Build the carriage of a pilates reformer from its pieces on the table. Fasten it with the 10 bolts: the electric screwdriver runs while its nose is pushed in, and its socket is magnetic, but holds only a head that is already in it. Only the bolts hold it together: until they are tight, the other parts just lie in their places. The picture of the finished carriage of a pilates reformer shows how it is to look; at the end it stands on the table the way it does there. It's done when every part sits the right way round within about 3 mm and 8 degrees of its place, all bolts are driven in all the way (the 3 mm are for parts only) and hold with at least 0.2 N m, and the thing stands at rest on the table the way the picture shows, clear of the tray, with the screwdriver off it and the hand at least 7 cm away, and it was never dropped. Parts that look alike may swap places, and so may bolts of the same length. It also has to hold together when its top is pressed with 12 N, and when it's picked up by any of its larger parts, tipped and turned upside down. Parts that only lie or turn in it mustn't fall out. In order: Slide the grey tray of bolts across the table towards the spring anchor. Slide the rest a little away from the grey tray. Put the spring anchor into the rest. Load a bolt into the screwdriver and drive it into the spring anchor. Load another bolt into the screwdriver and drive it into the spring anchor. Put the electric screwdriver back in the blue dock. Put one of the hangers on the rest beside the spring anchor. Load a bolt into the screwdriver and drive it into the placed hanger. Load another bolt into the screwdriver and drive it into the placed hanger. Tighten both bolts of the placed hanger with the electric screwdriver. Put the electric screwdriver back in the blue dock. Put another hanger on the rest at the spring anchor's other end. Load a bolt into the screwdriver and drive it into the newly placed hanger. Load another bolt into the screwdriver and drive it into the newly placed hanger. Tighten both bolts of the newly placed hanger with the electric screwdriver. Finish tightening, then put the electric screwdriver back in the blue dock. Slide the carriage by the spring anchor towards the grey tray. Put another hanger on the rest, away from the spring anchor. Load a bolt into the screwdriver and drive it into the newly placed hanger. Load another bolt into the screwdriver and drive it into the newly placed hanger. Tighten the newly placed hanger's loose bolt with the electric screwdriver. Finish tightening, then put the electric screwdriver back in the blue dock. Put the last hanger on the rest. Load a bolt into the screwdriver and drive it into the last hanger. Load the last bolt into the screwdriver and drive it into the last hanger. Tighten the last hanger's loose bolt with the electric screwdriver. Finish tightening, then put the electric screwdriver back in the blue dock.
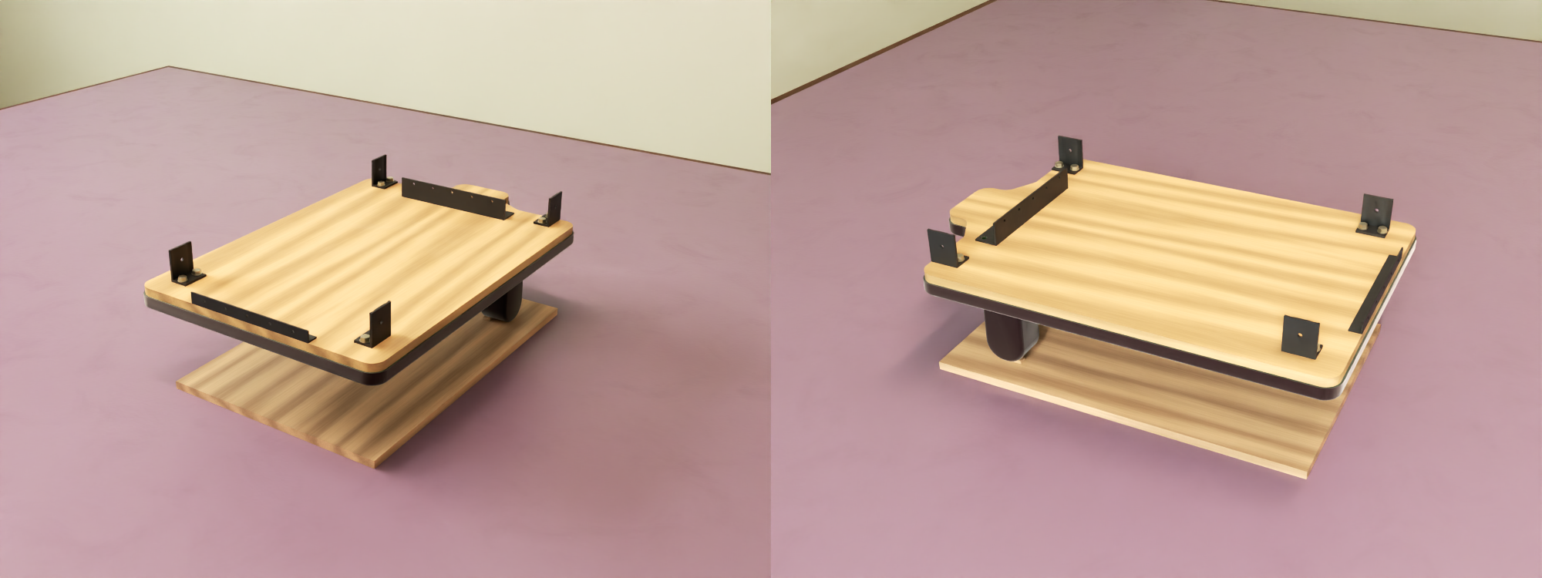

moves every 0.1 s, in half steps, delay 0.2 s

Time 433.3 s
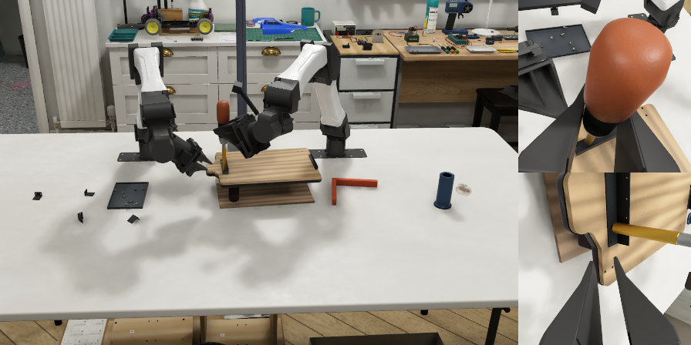C526 R463676626576562519557422524018 L469650635415540535538500593029

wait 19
L498476501501502509500
L496496498503502505500
L495518496503500498500
L496538493507500491500
L498560489507498484500
L500578488507498477500
L502596487509498472500
L502604487509496469500
L503606489508496467500
L505604488
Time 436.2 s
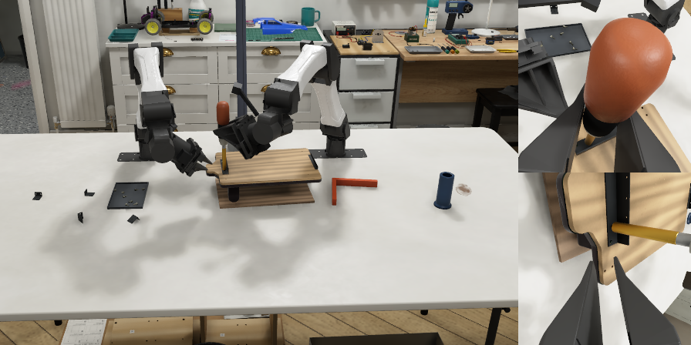C526 R463676626576562519557422524018 L468652635416541535538499593029

L505604488
hold
L505604488
hold
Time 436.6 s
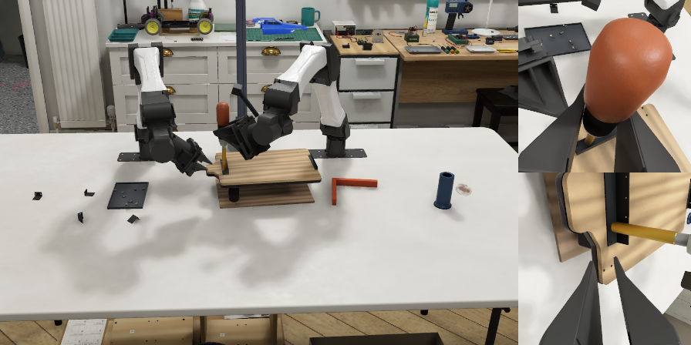C526 R463676626576562519557422524018 L468652635416541535538498593029

L506604490
L506604490508498470500
hold
hold
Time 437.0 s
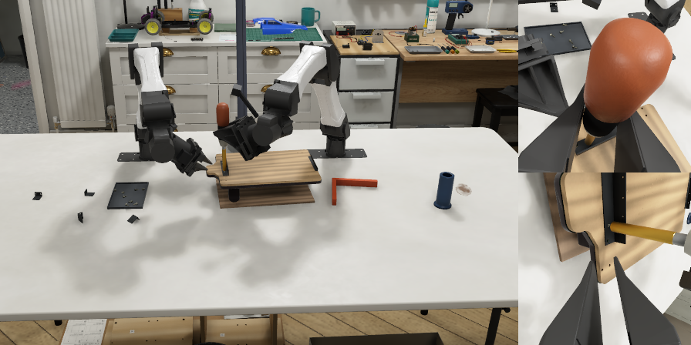C526 R463676626576562519557422524018 L468652635416541535538498593029

L506600490508498470500
L506600490
hold
hold
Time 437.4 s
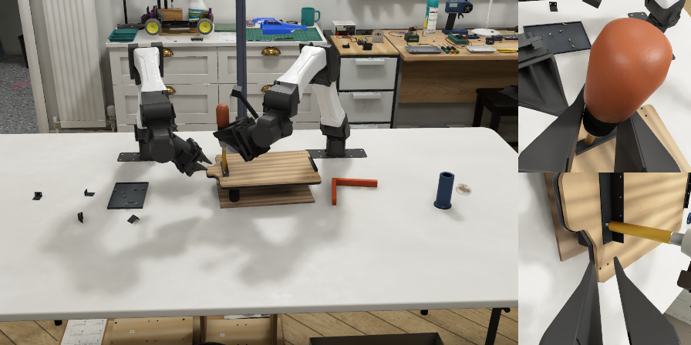C526 R463676626576562519557422524018 L468653634416541535538497593029

L505600492
L505602492
L505604492
hold
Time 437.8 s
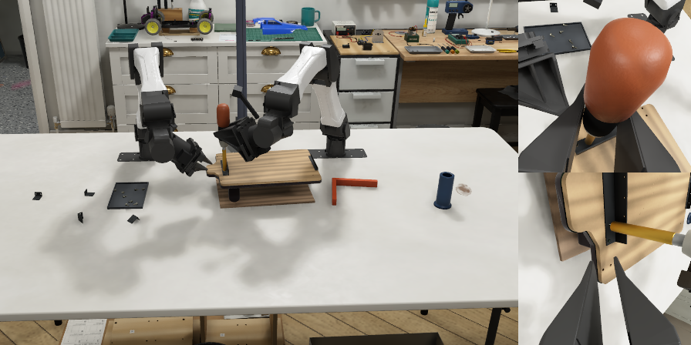C526 R463676626576562519557422524018 L469653634416541536538497593029

hold
hold
hold
hold
